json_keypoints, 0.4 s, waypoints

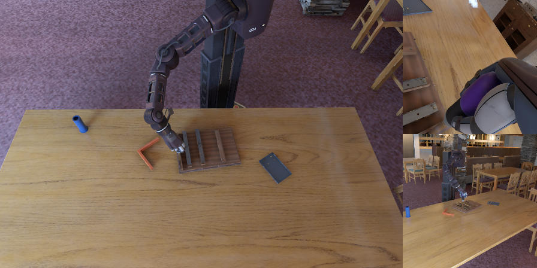R 340 -573 178, -1 13 -99, 98 21 2, 23, tips 13 19 104, 20 54 104, 5 55 104, -9 36 47, -18 35 42. Base. Camera 849 -798 1180, -43 30 -85, 54 84 2
{"arm": {"points": [341.6, -588.3, 296.6, 319.3, -577.7, 177.2, 361.4, -568.5, 177.9], "thumb": [12.6, 18.7, 104.3], "index": [19.6, 53.7, 104.4], "middle": [5.4, 55.1, 104.0], "ring": [-8.7, 36.1, 47.0], "little": [-18.3, 35.3, 42.3]}, "base": [0.0, 0.0, 0.000]}

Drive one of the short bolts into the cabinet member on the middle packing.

{"arm": {"points": [343.2, -587.8, 304.7, 328.5, -575.1, 185.4, 356.5, -570.2, 185.9], "thumb": [14.4, 37.2, 99.2], "index": [18.6, 49.7, 102.9], "middle": [4.5, 51.0, 101.7], "ring": [-9.0, 35.9, 46.7], "little": [-17.8, 34.9, 42.7]}}
